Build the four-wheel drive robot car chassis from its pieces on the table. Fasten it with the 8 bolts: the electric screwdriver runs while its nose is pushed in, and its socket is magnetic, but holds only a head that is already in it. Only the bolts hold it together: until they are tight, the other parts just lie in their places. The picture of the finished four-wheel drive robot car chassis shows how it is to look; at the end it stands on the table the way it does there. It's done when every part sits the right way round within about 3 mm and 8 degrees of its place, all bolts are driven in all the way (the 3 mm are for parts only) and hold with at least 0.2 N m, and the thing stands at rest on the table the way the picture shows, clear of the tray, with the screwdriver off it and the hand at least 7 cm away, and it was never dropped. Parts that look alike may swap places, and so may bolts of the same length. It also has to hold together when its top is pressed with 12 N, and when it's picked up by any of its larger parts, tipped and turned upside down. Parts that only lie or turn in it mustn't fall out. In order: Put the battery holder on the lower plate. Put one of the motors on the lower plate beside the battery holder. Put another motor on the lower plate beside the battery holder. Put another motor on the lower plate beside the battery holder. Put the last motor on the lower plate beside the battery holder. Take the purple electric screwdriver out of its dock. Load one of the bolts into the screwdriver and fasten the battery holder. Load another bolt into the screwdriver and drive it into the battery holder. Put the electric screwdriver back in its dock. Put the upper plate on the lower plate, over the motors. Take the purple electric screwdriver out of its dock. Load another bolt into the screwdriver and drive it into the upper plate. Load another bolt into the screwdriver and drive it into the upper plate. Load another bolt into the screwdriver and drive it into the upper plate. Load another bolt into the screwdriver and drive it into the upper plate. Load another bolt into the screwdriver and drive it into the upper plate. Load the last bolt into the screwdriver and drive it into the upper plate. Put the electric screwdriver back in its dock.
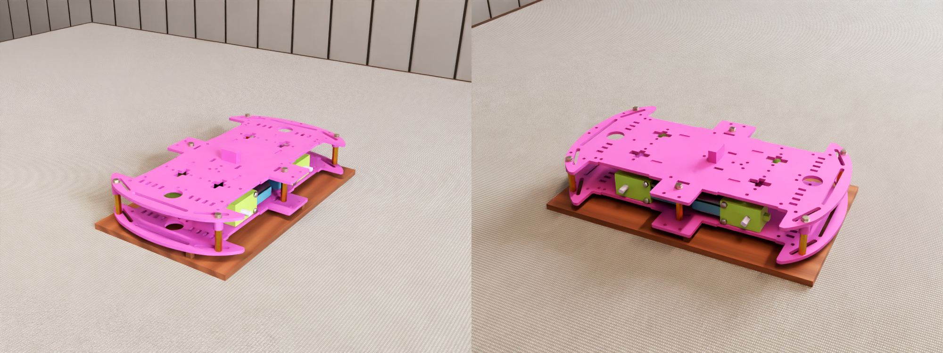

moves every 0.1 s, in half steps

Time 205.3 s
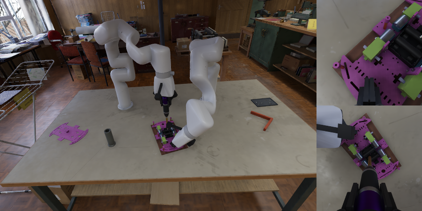C533 R499620437501600499407501537031e427541515 L505670411449581530552500585000e553563480

R500498500
hold
hold
hold
hold
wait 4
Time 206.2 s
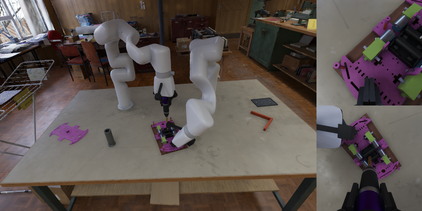C533 R499620437501600499407502537031e427541515 L505670411449581530552501586000e553563480

hold
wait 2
R500506502
R498520504
R496532506
R498536502
